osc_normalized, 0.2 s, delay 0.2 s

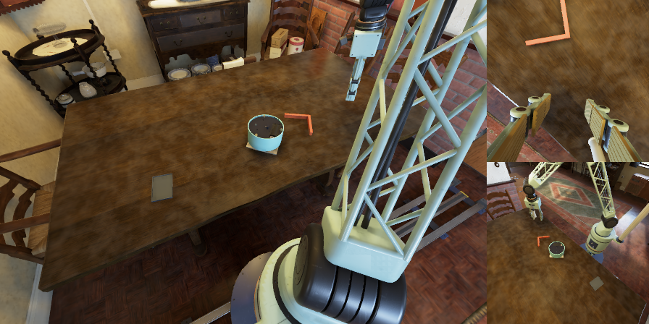R 559 -563 191, -11 -15 -98, 67 -74 4, 70. Base. Camera 49 179 670, 56 -25 -79, -41 -91 0

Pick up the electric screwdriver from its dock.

[-0.069, -0.247, 0.120, 0.008, 0.006, -0.099, 0.21, 0.000, 0.000, 0.000]
